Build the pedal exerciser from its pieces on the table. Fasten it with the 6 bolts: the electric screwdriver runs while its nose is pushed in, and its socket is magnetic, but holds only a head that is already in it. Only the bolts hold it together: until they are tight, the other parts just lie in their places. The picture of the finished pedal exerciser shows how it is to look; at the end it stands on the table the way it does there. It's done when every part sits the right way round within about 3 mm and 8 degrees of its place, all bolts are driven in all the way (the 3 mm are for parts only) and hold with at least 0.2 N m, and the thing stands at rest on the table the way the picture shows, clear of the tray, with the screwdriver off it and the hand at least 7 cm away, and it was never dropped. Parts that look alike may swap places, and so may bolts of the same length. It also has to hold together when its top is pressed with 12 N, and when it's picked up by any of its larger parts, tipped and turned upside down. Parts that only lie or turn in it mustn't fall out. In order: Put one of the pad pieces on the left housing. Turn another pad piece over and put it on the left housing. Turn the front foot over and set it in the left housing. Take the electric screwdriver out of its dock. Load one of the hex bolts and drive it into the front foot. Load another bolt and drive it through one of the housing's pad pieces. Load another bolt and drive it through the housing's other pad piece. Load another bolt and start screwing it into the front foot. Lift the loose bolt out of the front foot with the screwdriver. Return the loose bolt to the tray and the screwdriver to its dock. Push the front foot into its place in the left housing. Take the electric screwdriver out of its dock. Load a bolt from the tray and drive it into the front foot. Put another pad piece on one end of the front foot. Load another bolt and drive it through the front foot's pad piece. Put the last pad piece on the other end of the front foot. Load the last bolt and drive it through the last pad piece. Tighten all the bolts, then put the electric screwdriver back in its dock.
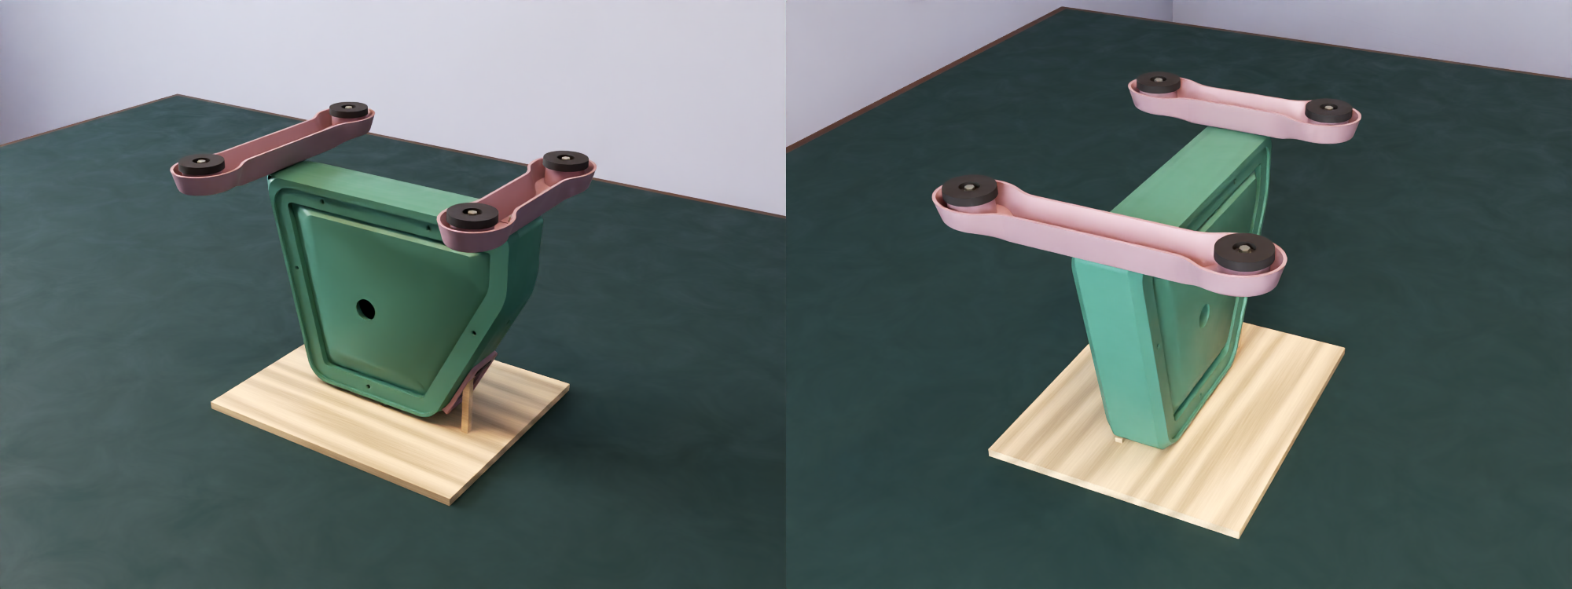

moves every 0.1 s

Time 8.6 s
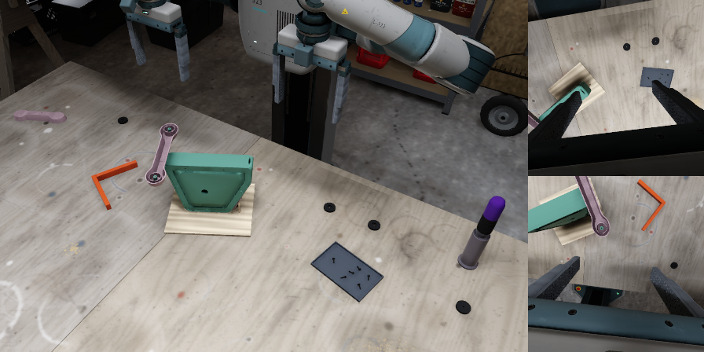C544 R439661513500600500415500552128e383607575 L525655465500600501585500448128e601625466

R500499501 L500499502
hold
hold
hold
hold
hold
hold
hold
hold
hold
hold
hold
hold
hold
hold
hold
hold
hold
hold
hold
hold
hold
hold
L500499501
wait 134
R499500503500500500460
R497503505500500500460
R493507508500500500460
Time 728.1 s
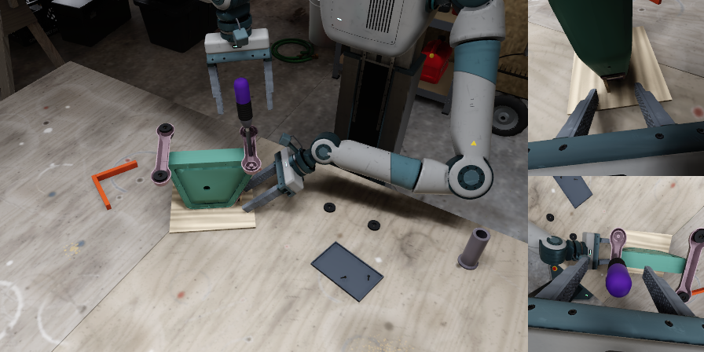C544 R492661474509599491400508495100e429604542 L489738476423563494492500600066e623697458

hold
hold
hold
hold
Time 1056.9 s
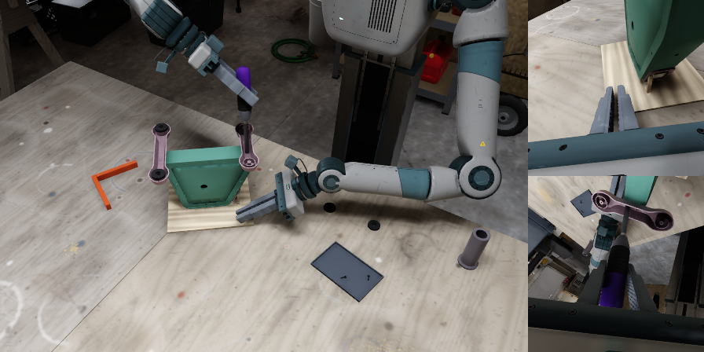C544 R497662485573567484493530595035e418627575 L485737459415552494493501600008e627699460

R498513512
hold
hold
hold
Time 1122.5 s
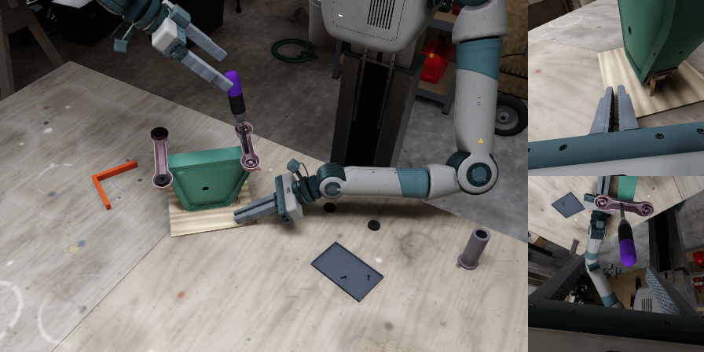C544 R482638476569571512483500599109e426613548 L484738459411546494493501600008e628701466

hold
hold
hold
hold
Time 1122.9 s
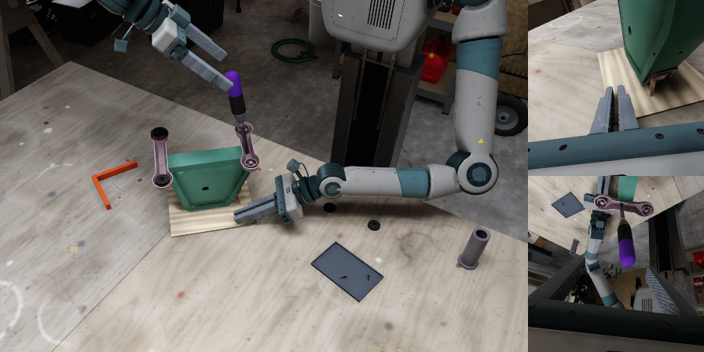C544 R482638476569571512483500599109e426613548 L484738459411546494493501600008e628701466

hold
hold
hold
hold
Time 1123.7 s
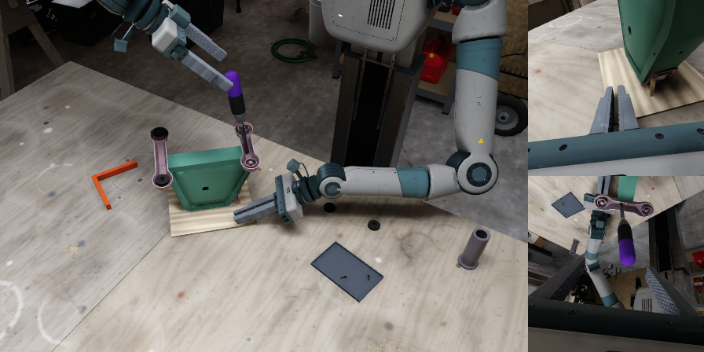C544 R482638476569571512483500599109e426613548 L484738459411546494493501600008e628701466

hold
hold
hold
hold
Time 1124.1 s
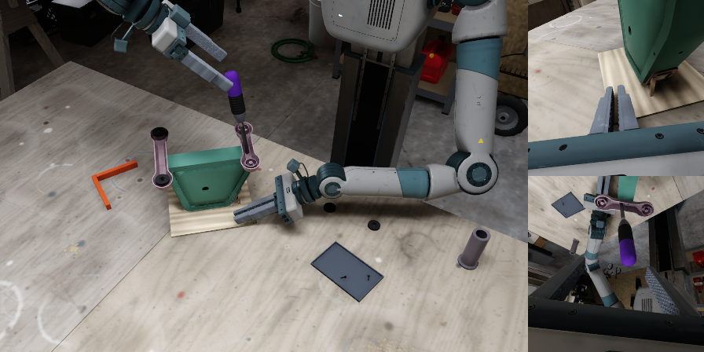C544 R482638476569571512483500599109e426613548 L484738459411546494493501600008e628701466

hold
hold
hold
hold
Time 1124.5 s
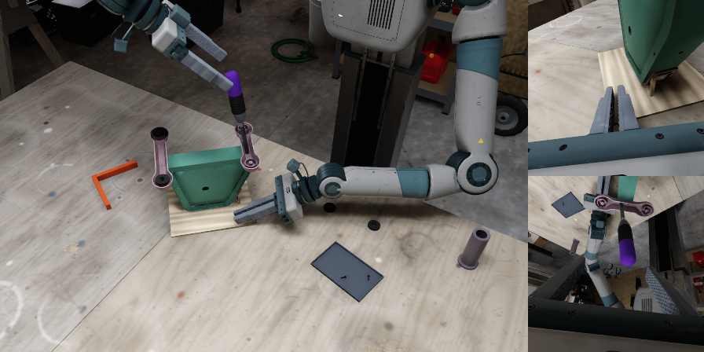C544 R482638476569571512483500599109e426613548 L484738459411546494493501600008e628701466

hold
hold
hold
hold
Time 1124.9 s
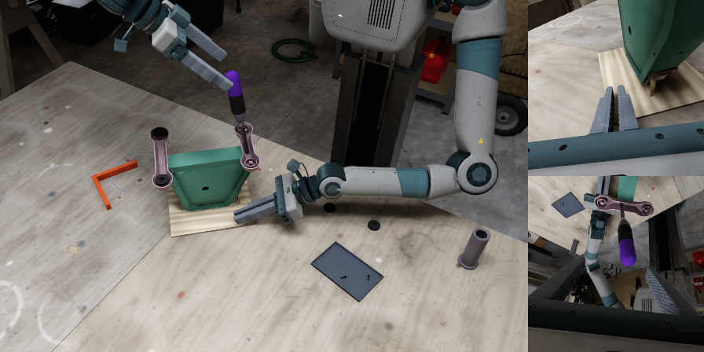C544 R482638476569571512483500599109e426613548 L484738459411546494493501600008e628701466

hold
hold
hold
hold
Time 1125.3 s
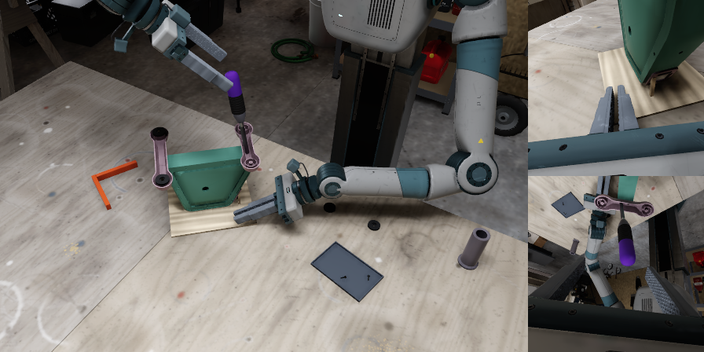C544 R482638476569571512483500599109e426613548 L484738459411546494493501600008e628701466

hold
hold
hold
hold
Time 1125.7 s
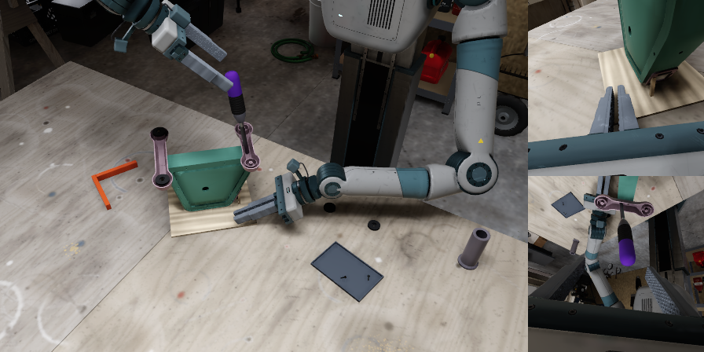C544 R482638476569571512483500599109e426613548 L484738459411546494493501600008e628701466

hold
hold
hold
hold
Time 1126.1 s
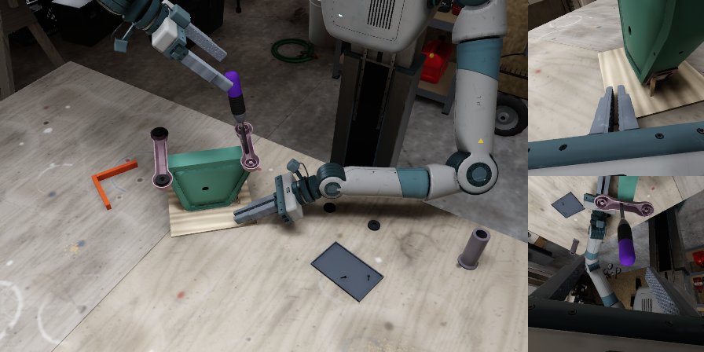C544 R482638476569571512483500599109e426613548 L484738459411546494493501600008e628701466

hold
hold
hold
hold
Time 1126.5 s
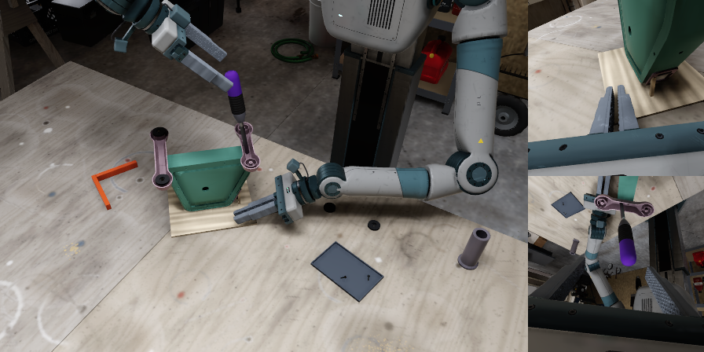C544 R482638476569571512483500599109e426613548 L484738459411546494493501600008e628701466

hold
hold
hold
hold
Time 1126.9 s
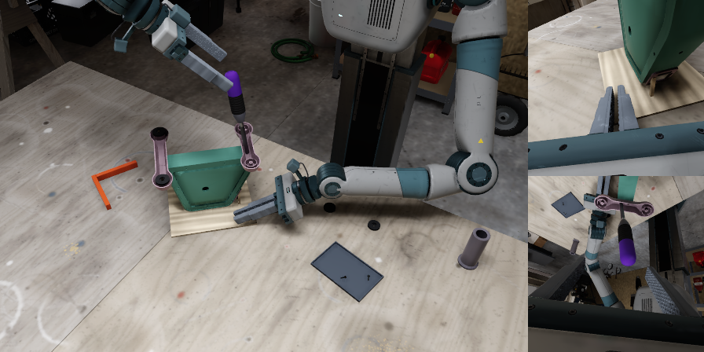C544 R482638476569571512483500599109e426613548 L484738459411546494493501600008e628701466

hold
hold
hold
hold
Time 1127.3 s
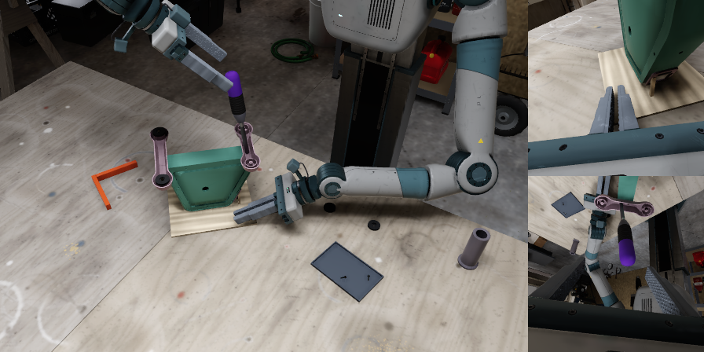C544 R482638476569571512483500599109e426613548 L484738459411546494493501600008e628701466

hold
hold
hold
hold
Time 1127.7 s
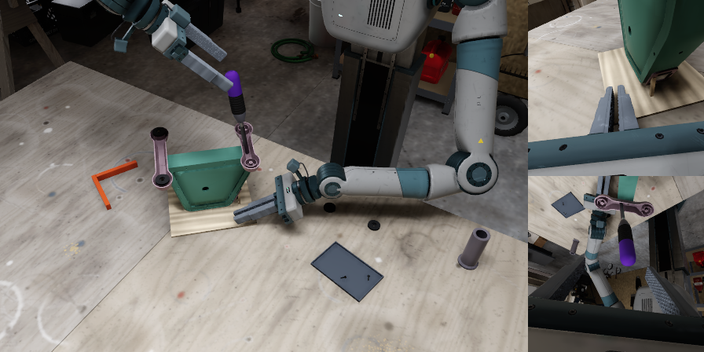C544 R482638476569571512483500599109e426613548 L484738459411546494493501600008e628701466

hold
hold
hold
hold
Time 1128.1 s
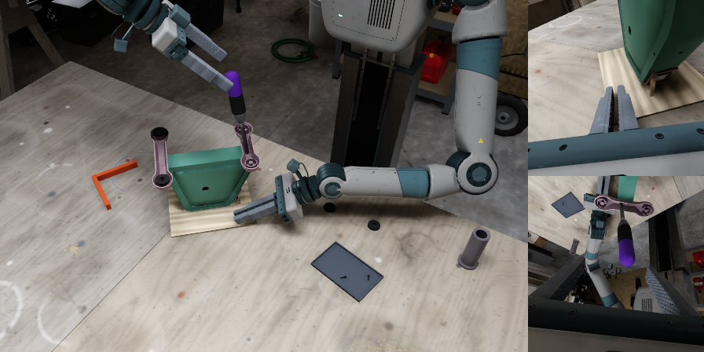C544 R482638476569571512483500599109e426613548 L484738459411546494493501600008e628701466

hold
hold
hold
hold
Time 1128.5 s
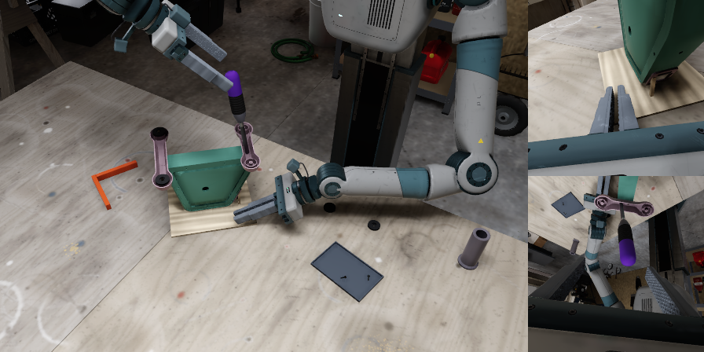C544 R482638476569571512483500599109e426613548 L484738459411546494493501600008e628701466

hold
hold
hold
hold
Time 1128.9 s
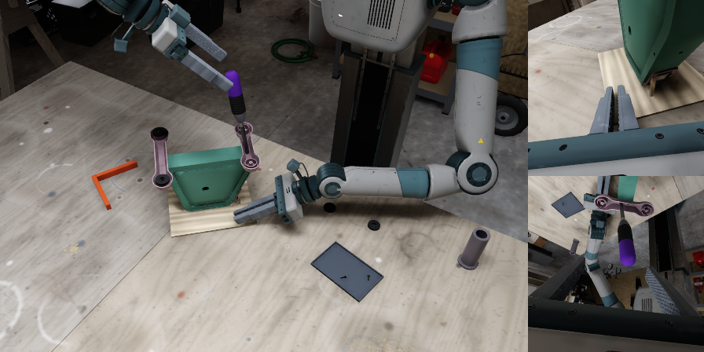C544 R482638476569571512483500599109e426613548 L484738459411546494493501600008e628701466

hold
L507531501
L507528501
L506523501501498490500
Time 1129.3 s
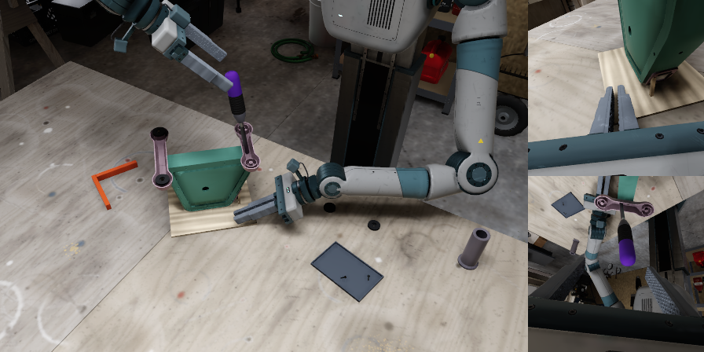C544 R482638476569571512483500599109e426613548 L484738459411546494493501600008e628701465

L505518501501497491500
L504513501501497491500
L503507501501497493500
L502502500501497494500
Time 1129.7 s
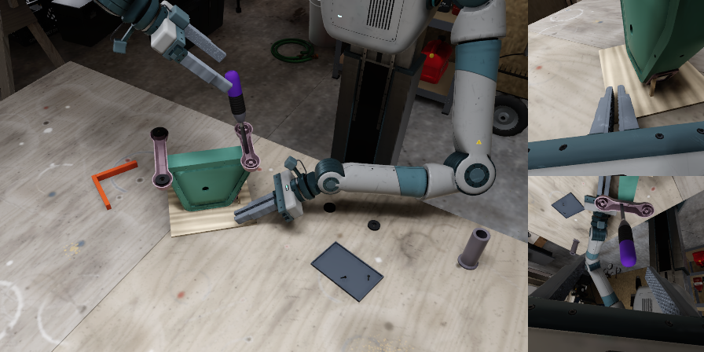C544 R481638475569571512483499599109e425613549 L484738459414550492491501600008e627702467

L502496500
L502493502
L504490505500498498500
L506491509
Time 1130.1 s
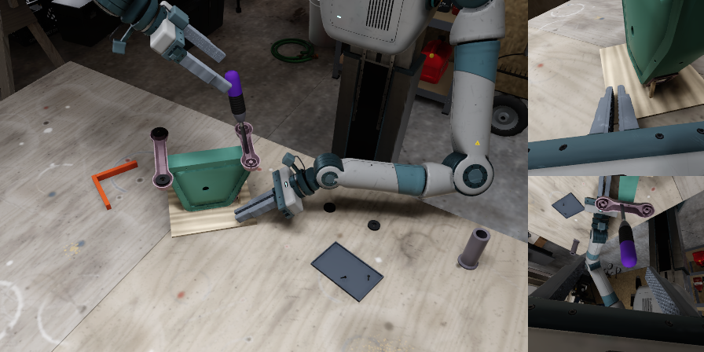C544 R481638475569571512483499599109e425613549 L485736460416553490488500599008e627702467

L508495512
L507499510
L505502507
hold
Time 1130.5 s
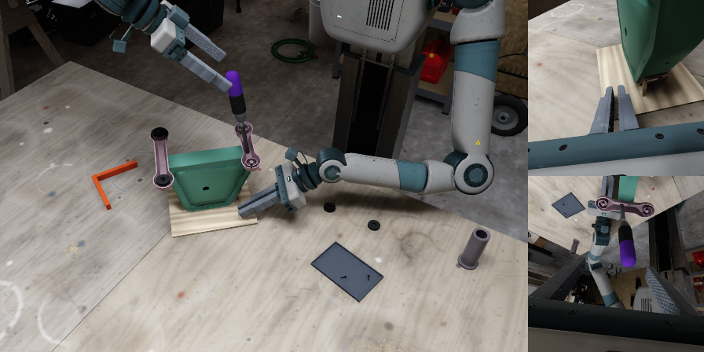C544 R481638476569571512483500599109e425613549 L487736462416553489488500599008e628704470

L502502502
hold
hold
hold
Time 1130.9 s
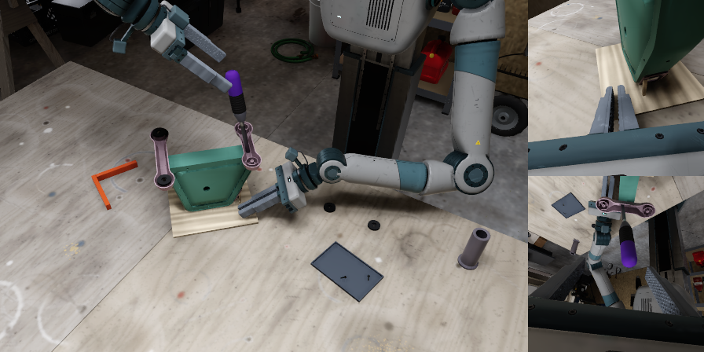C544 R481638475569571512483499599109e425613549 L487736463416553489488500599008e629704470

hold
hold
hold
hold
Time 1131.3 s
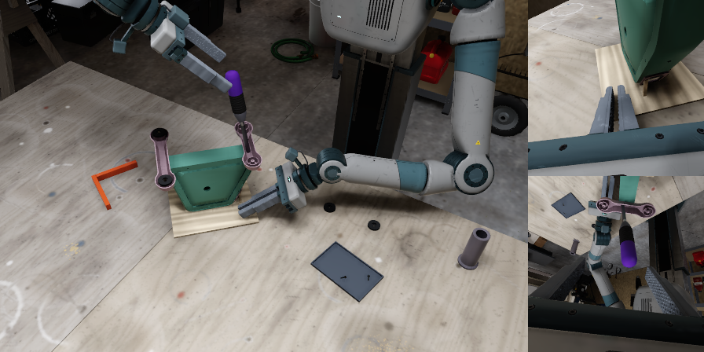C544 R481638475569571512483499599109e425613549 L487736463416553489488500599008e629704470

hold
hold
hold
hold
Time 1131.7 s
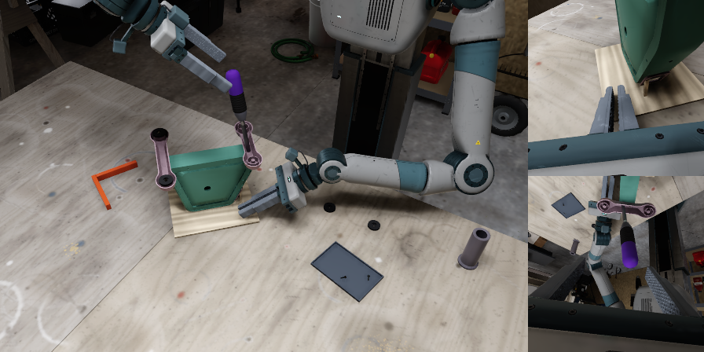C544 R481638475569571512483499599109e425613549 L487736463416553489488500599008e629704470

hold
hold
hold
hold
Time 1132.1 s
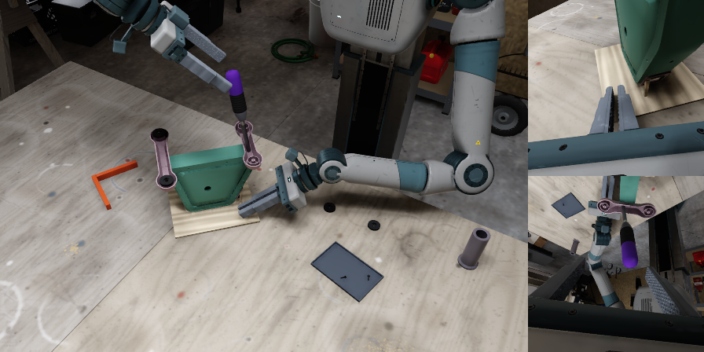C544 R481638475569571512483499599109e425613549 L487736463416553489488500599008e629704470

hold
hold
L501502501
L502505501
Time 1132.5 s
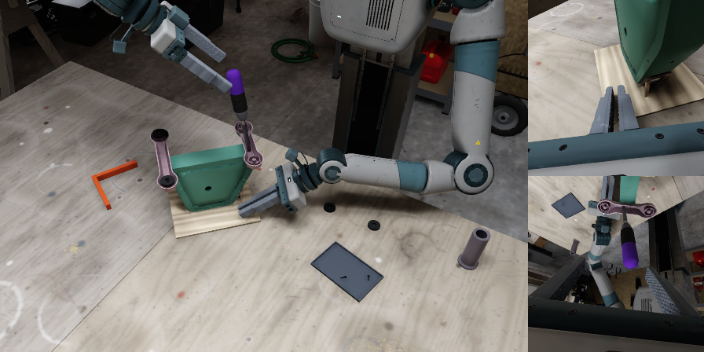C544 R481638475569571512483499599109e425613549 L487736463416553489488500599008e629704470

L502508501
L502510500e500499498
L502510500
L502511500
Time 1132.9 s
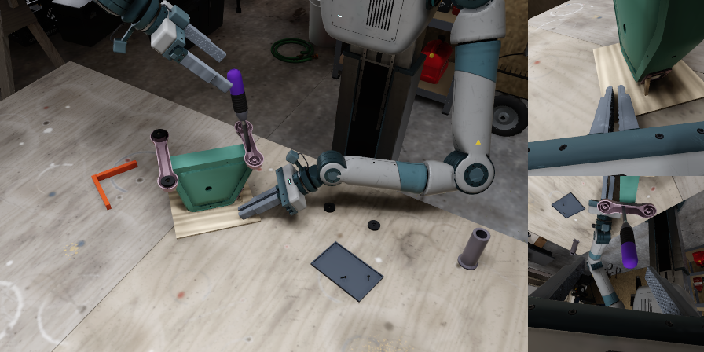C544 R481638476569571512483500599109e425613549 L487738463415552489488500599008e629704471

hold
L503512500
hold
hold
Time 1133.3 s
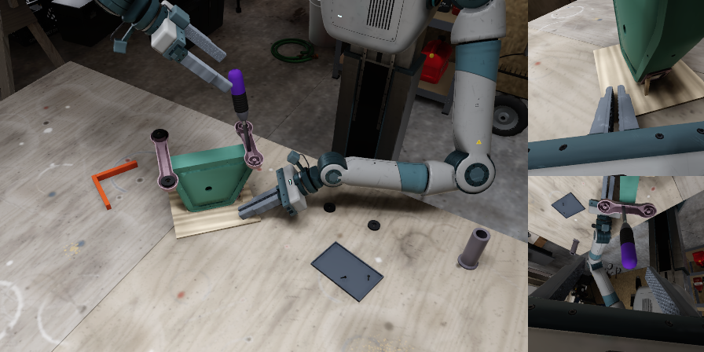C544 R481638476569571512483500599109e425613549 L487738463414550489488500599008e629704471

hold
hold
hold
hold
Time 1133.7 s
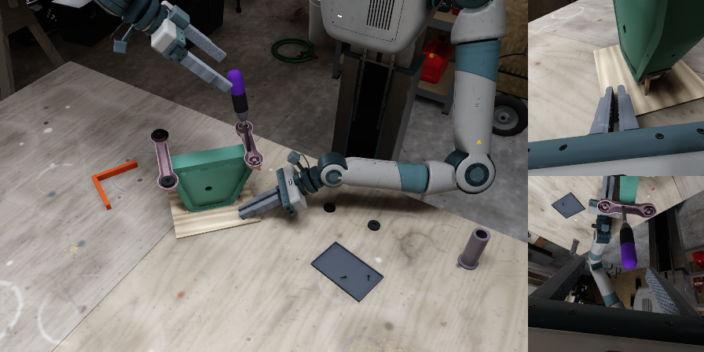C544 R481638476569571512483500599109e425613549 L487738463414550489488500599008e630704471

hold
hold
hold
hold
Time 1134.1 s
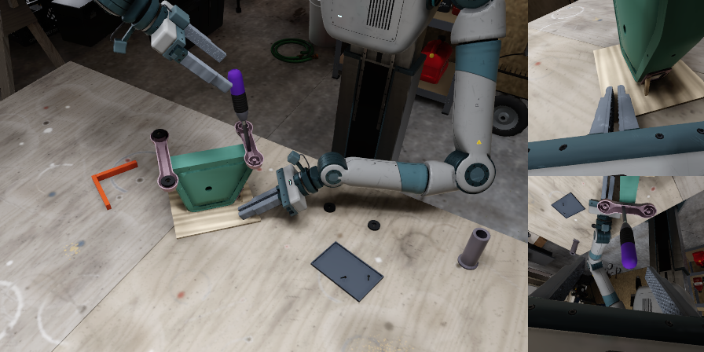C544 R481638476569571512483500599109e425613549 L487738463414550489488500599008e630704471

L504514500
L504517500e498504506
L505520500
L505522500e498507512
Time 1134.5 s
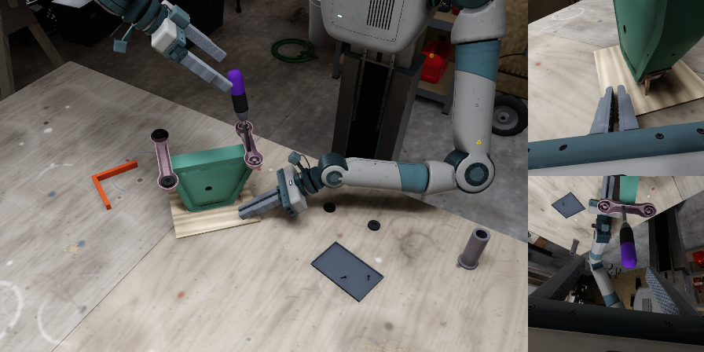C544 R482638476569571512483500599109e425613549 L487738463414549489488500599008e630705472

L505525500
L505528500
L505529500
hold
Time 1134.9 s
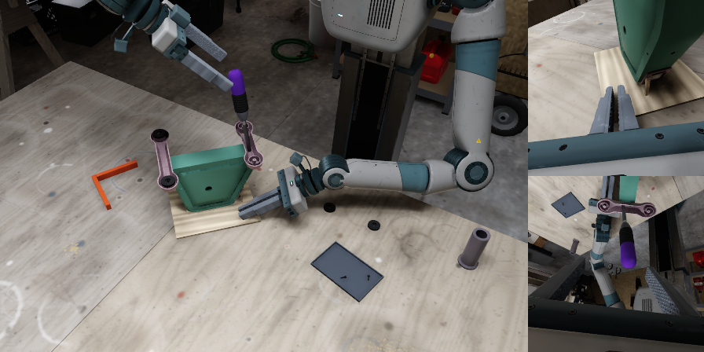C544 R482638476569571512483500599109e425613549 L487738463412547489488501599008e630706474

hold
hold
hold
hold
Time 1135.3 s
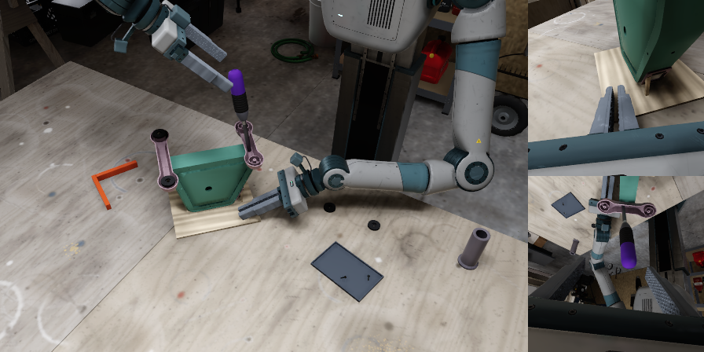C544 R482638476569571512483500599109e426613548 L487738463412546489488501599008e630707475

hold
hold
hold
hold
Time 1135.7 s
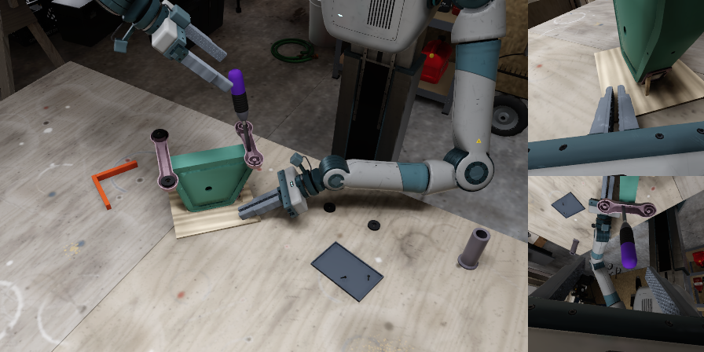C544 R482638476569571512483500599109e426613548 L487738463412546489488501599008e630707475

hold
hold
hold
L505530501
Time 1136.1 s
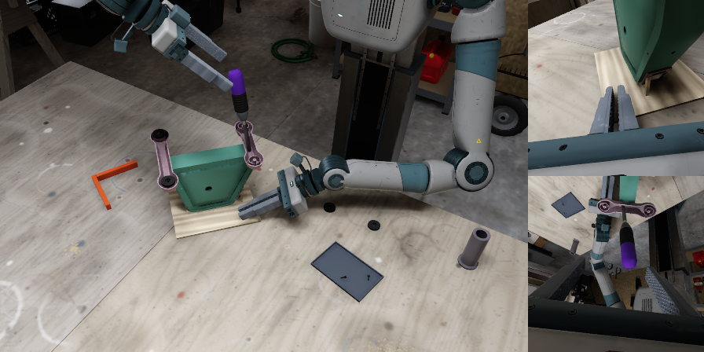C544 R482638476569571512483500599109e425613548 L487738463412546489488501599008e630707475

L505531501
hold
L505532501
hold
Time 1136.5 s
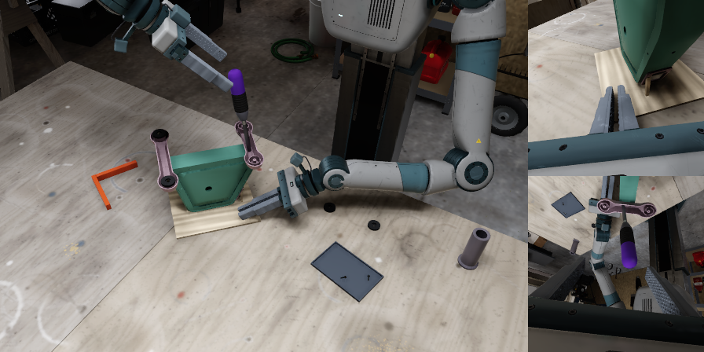C544 R482638476569571512483500599109e425613548 L486738463412546489488501599008e630707475

hold
hold
hold
hold
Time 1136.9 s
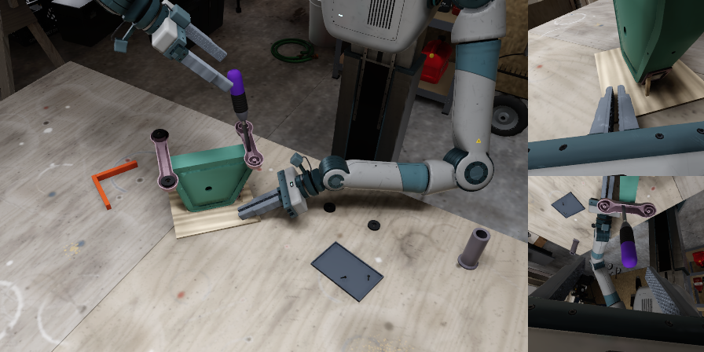C544 R482638476569571512483500599109e426613548 L486738463412546489488501599008e630707475

hold
hold
hold
hold
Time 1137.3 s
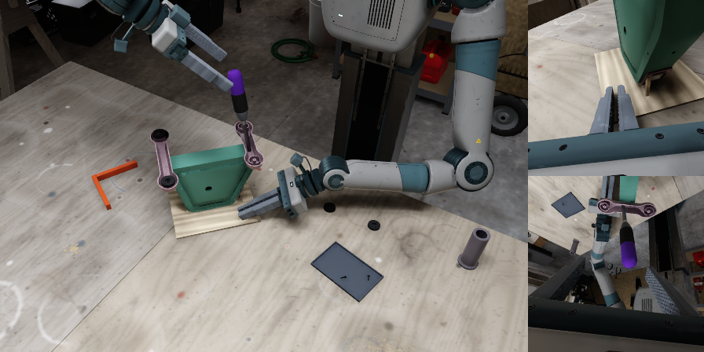C544 R482638476569571512483500599109e426613548 L486738463412546489488501599008e630707475

hold
hold
hold
hold
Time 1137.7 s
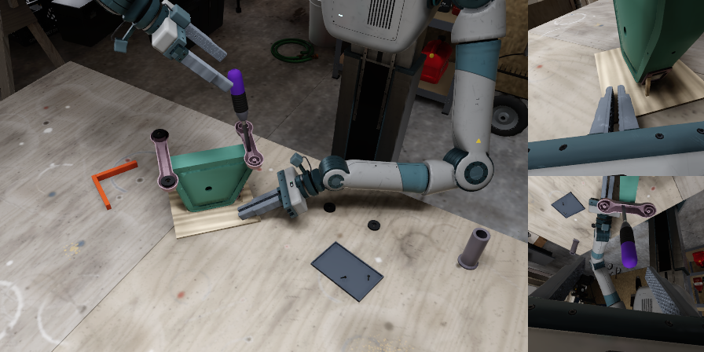C544 R482638476569571512483500599109e426613548 L486738463412546489488501599008e630707475

hold
hold
hold
hold
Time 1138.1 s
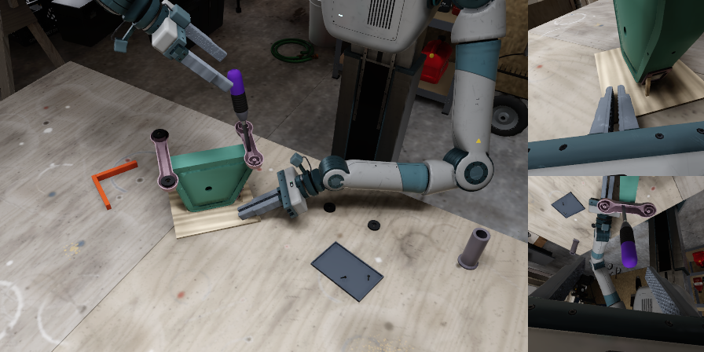C544 R482638476569571512483500599109e426613548 L486738463412546489488501599008e630707475

hold
hold
hold
hold
